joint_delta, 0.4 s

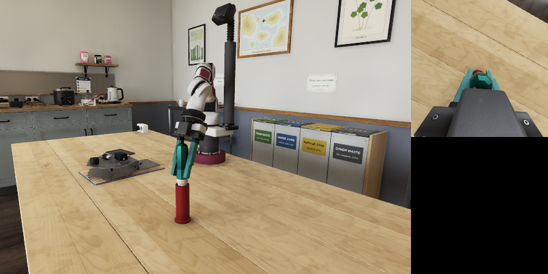R joints -49 57 52 -29 58 17, 449 446 145, 38 16 -91, 40 -92 1, 31. Camera 809 1027 377, -60 -78 -19, -80 61 1

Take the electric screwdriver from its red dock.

R501479479496548471469
